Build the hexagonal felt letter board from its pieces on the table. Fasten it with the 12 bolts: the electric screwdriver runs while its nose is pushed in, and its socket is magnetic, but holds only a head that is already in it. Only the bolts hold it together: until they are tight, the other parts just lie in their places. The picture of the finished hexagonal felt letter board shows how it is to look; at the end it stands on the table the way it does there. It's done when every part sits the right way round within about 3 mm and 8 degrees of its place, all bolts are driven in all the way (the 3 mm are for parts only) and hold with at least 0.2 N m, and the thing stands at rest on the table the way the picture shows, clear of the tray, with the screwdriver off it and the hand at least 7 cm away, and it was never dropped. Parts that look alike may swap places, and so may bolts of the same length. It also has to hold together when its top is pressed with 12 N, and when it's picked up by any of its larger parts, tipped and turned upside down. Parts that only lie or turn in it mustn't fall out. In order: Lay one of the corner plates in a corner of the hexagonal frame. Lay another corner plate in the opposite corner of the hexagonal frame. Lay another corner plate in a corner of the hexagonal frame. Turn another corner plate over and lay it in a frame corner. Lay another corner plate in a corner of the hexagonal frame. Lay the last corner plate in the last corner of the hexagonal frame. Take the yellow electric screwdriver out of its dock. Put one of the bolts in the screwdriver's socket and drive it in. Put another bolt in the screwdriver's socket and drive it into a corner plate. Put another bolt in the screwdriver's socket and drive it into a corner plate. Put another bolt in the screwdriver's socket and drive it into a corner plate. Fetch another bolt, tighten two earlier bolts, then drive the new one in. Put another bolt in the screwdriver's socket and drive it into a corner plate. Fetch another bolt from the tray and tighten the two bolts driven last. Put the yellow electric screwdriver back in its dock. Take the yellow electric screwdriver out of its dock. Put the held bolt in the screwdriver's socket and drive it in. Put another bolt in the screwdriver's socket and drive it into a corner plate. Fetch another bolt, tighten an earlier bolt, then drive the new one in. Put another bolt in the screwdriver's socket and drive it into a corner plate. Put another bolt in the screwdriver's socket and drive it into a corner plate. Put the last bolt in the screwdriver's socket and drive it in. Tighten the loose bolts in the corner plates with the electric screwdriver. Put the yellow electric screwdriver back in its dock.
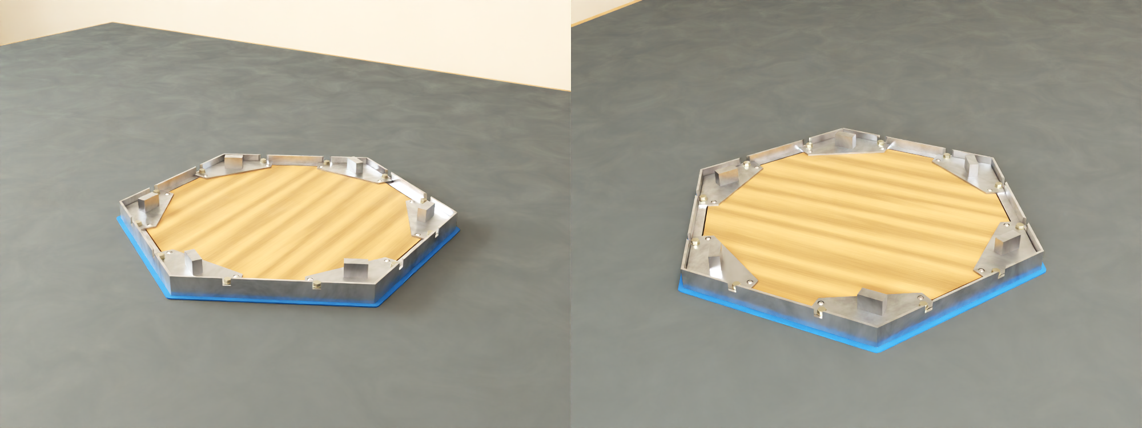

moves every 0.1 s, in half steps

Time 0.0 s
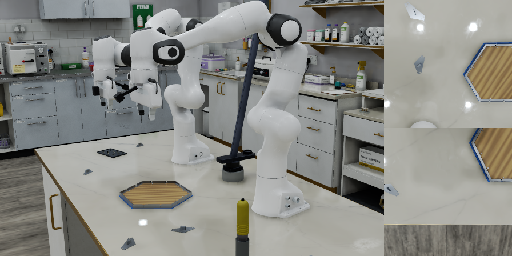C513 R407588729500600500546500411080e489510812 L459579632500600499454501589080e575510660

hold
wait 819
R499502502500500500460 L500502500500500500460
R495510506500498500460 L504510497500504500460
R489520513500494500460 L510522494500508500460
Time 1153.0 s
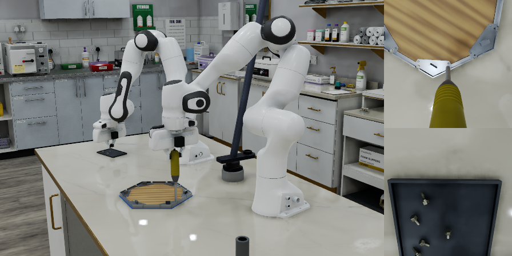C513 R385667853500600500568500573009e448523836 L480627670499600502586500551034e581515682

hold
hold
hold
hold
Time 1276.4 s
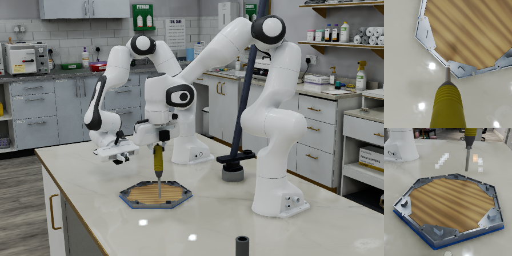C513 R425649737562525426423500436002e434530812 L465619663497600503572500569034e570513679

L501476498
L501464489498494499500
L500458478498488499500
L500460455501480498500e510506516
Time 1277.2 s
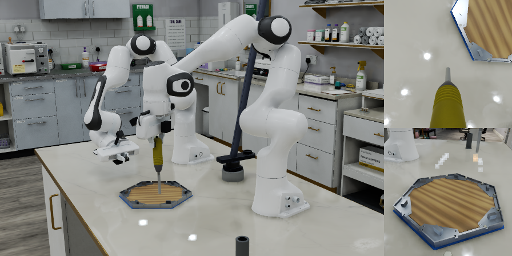C513 R425649737562525425423500436002e434530812 L466607644498600502548500588034e572514682

L517492399498460499500e478498495
L523490395498460499500
L529488394498460499500
L538488394500458500500
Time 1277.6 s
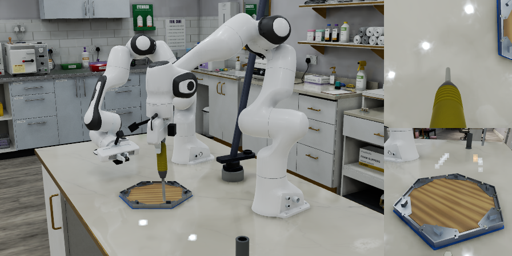C513 R425649737562525425423500436002e434530812 L472605618498600500515500599034e568514680

L545488393500458500500e482498491
L553488395498458499500
L557488399498460499500
L562490404498460499500
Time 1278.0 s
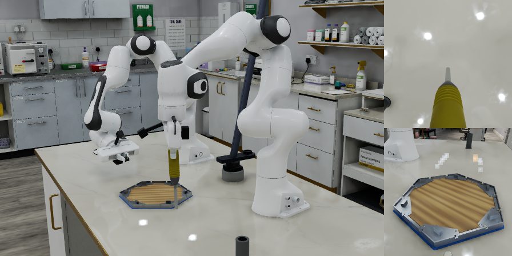C513 R425649737562525425423500436002e434530812 L484603595498600499483500599034e564513677

L567490406498458499500e484498487
L572488411498458499500
L574486419498460499500
L575488426500460500500
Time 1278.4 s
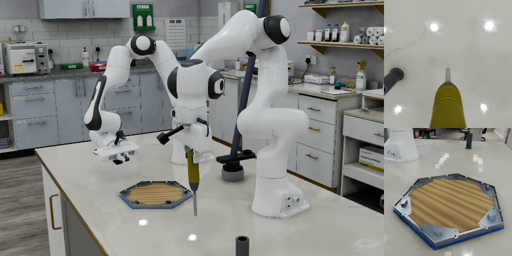C513 R425649737562525425423500436002e434530812 L499601577499600498453501589034e562512674

L575488430499460502500e489498490
L576488438497460501500
L575486444498460499500
L573488445498458499500
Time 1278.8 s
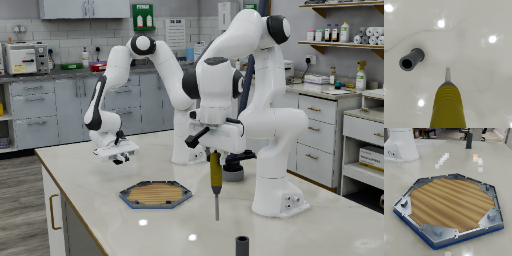C513 R425649737562525425423500436002e434530812 L514599565498600497431501573034e560512671

L569490443500458500500
L562494439499460502500
L552496437499464502500
L537500445498472499500
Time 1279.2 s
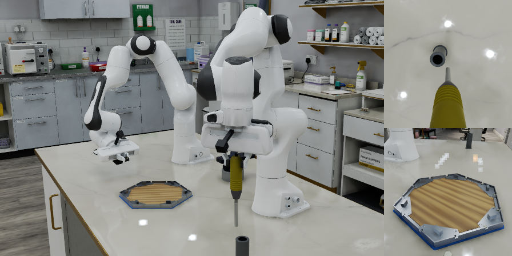C513 R425649737562525426423500436002e434530812 L528598552498600497412500548034e560511663

L526506457498480499500
L515510474499488502500
L506508487500494500500
L500504496
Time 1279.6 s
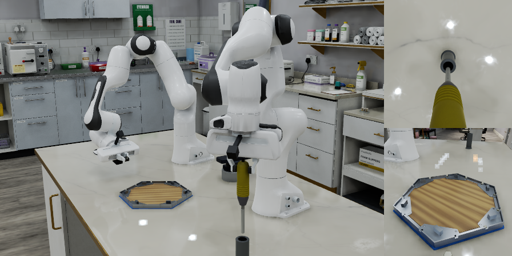C513 R425649737562525426423500436002e434530812 L532600545499600496408501538034e561510657

hold
hold
hold
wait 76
L499502502
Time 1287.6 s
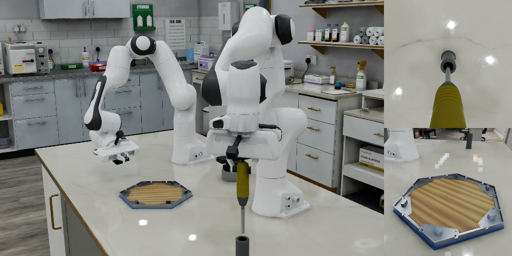C513 R425649737562525426423500436002e434530812 L532600545499600496408501538034e561510657

L499506502
L499514502
L500522500
L500534500
